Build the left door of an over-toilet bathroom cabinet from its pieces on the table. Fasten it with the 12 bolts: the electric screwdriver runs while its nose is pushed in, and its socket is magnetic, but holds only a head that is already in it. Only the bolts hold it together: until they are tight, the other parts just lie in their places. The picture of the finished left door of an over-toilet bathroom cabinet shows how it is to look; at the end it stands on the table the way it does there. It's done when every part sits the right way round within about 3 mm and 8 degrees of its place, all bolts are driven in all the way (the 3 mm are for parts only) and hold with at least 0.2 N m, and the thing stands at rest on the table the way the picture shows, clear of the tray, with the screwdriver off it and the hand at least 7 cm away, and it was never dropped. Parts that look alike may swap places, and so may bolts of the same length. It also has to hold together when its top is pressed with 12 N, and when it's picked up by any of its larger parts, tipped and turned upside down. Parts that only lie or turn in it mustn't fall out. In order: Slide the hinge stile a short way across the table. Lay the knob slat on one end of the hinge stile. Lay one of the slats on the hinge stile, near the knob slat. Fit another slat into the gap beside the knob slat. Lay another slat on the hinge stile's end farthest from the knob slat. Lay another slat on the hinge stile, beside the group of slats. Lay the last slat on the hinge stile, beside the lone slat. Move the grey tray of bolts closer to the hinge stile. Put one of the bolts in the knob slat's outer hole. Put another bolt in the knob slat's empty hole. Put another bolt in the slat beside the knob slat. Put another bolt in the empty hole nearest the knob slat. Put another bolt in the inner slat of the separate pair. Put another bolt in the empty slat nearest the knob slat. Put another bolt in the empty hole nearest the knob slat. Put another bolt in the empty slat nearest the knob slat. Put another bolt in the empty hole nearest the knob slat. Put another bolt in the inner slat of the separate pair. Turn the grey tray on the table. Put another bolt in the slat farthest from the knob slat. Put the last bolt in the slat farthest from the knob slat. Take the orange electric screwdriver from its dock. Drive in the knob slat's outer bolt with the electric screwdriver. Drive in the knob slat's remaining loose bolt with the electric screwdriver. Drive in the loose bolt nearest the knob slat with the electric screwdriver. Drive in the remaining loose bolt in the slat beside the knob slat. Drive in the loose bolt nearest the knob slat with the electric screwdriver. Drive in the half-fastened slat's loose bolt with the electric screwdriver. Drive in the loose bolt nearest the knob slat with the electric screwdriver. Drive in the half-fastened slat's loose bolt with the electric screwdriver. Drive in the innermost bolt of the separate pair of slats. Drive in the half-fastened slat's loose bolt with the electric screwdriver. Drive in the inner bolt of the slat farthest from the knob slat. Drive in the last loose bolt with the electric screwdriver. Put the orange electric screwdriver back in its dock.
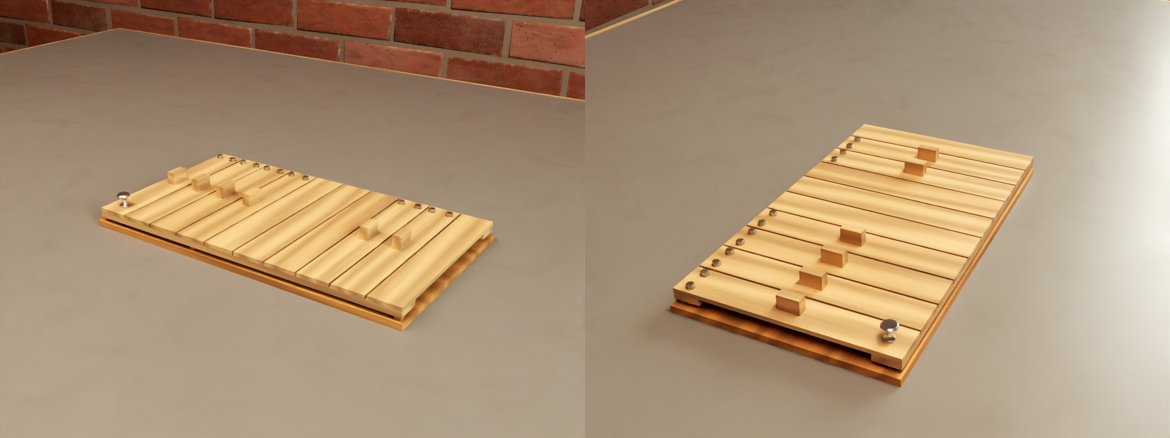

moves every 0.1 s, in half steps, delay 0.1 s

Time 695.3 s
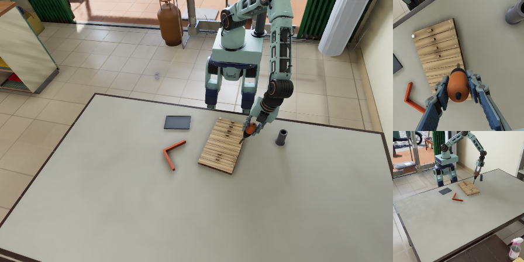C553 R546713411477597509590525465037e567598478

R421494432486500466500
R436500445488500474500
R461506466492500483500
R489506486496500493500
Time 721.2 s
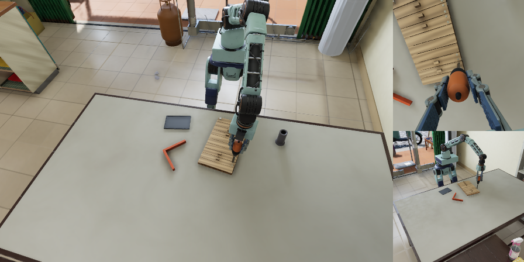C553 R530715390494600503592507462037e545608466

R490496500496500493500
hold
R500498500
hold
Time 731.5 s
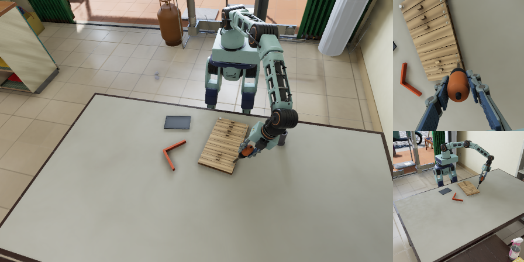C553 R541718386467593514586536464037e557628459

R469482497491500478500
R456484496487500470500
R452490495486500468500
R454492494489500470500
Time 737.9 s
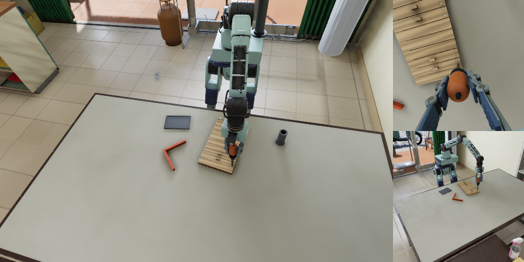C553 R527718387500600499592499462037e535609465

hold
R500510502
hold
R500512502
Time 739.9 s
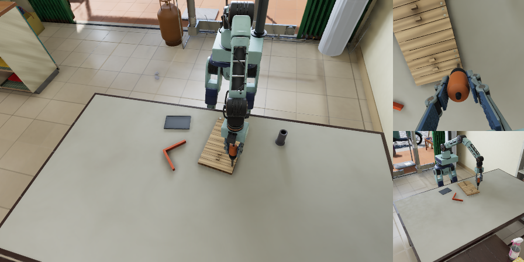C553 R527719387501600499592499462037e535609465

hold
R500512502
hold
hold
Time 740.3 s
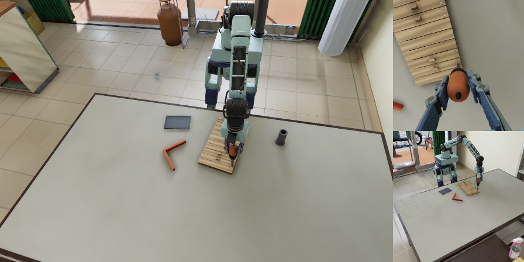C553 R527719387501600499593499462037e535609465

hold
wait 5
Re487504497
hold
hold
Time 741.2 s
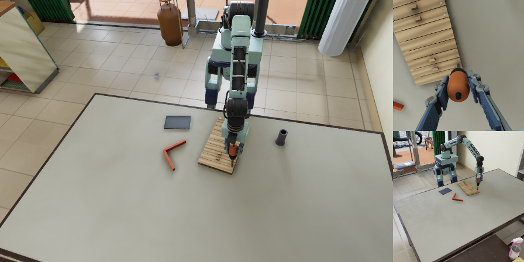C553 R527719387500600499592500462037e534609465

R505506503499500502500
R512500506498500509500
R524500507497500515500
R531506509494500520500
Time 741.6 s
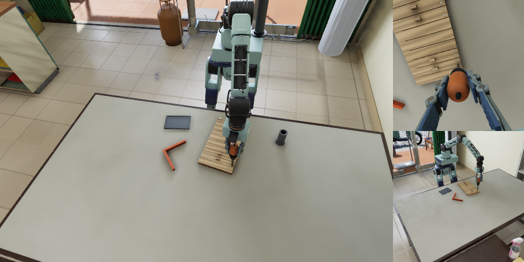C553 R528718388496600498592503462037e539607466

R536510512493500524500
R534510515493500524500
R534512513493500524500
R531512511493500524500
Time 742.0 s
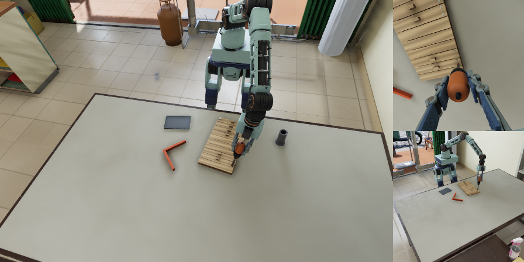C553 R535719390478597492590518461037e552604469

R528512508496500519500
R520512506497500513500
R514508505497500507500
R507502504500498502500
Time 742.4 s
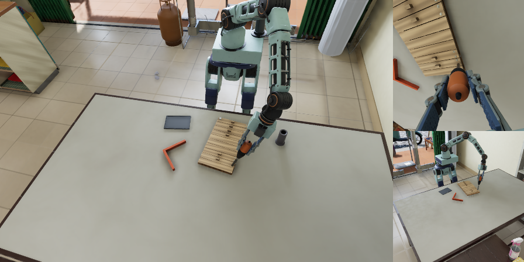C553 R541721392460591487586532459037e568607472

R500492502503500495500
R496484501504500491500
R491478498503500493500
R493474497501500496500
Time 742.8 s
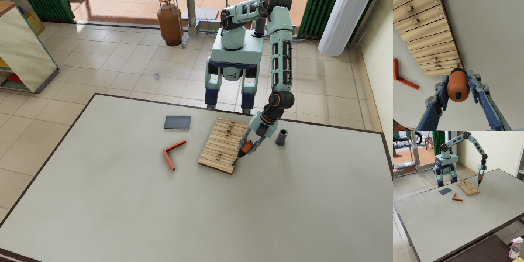C553 R540720392463592488587530460037e564604472

R491460496503500493500
R482444494505498486500
R471436488507498476500
R462436486509500469500
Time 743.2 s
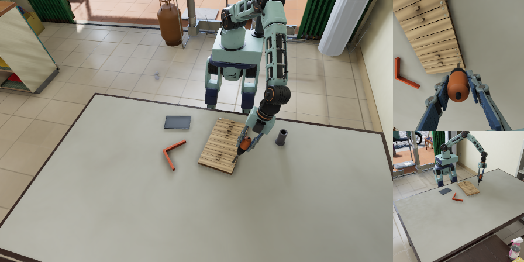C553 R538712391469594490589526462037e559600473

R459438483510500465500
R461442484511500467500
R469456489506502474500
R480474494502502483500
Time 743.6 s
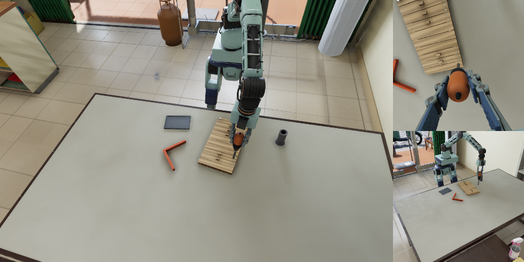C553 R530698388493600498593506463037e540599471

R490488500
R498496500502500500500
hold
R500498500500500500500
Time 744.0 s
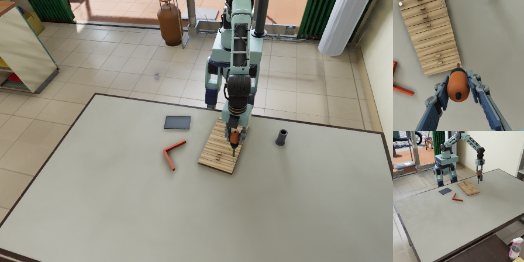C553 R527695387500600499593499462037e535599471

hold
hold
R507498504
R517498510
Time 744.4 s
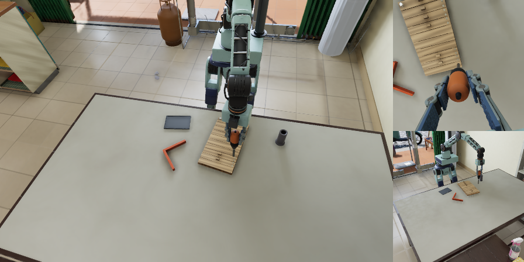C553 R527695387501600499593499462037e535599471

R533498519
R548498528
R566498538
R580496545
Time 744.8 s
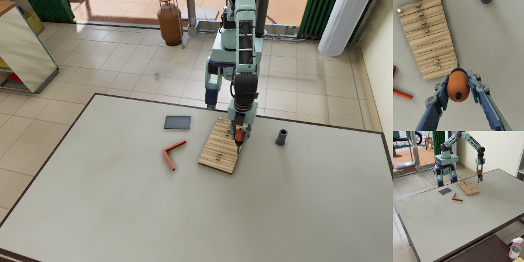C553 R534695391500600499593499462037e538595474

R592496551
R599494553
R597496555
R591500557
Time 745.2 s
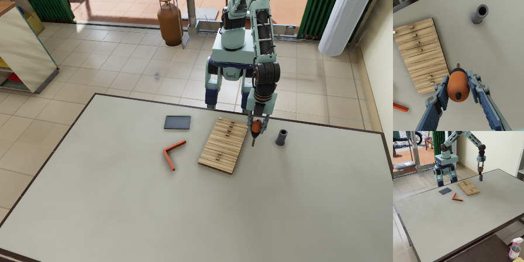C553 R554695402500600499593499462037e547588481

R590500553
R591498547
R586498542
R579500541
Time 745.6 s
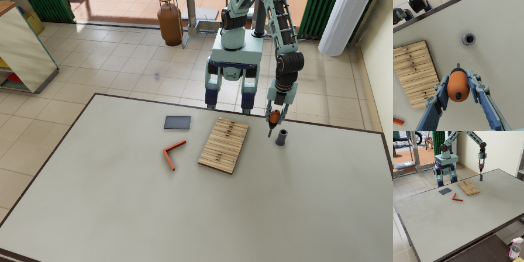C553 R574695413500600499593499462037e555583488

R568504536
R554510529
R535524519
R519538512
